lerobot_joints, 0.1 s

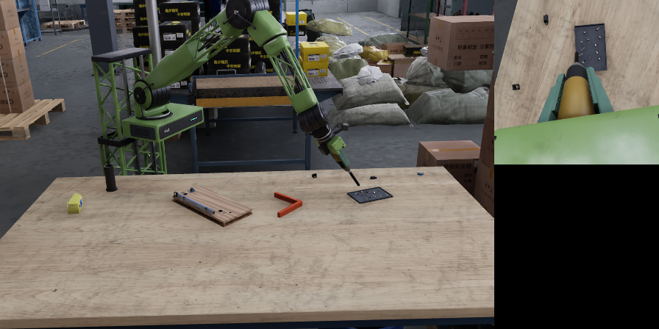R joints 8 53 95 69 32 52, 1001 -12 135, 35 44 -82, 85 -51 9, 34. Torso joints 700. Base. Camera 1609 -1726 845, -48 80 -37, 86 51 -3
{"j1.pos": 8.0, "j2.pos": 53.0, "j3.pos": 94.6, "j4.pos": 68.6, "j5.pos": 31.5, "j6.pos": 51.5, "grip.pos": 32, "t1.pos": 699.7, "forward.pos": 0.0, "left.pos": 0.0, "turn_left.pos": 0.0}

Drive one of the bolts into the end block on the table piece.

{"j1.pos": 8.8, "j2.pos": 53.5, "j3.pos": 96.5, "j4.pos": 81.3, "j5.pos": 32.0, "j6.pos": 45.7, "grip.pos": 22, "t1.pos": 699.8, "forward.pos": -0.2, "left.pos": 0.1, "turn_left.pos": 0.0}
